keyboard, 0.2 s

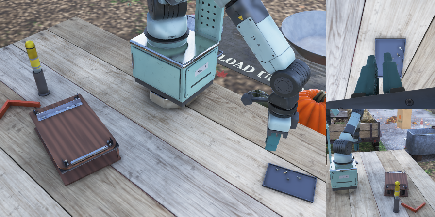R 290 701 653, 0 100 0, 24 0 97, 13. Camera 871, -1 66 75, 100 1 0

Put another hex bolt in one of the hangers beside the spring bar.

> d31 f7 w5 q17
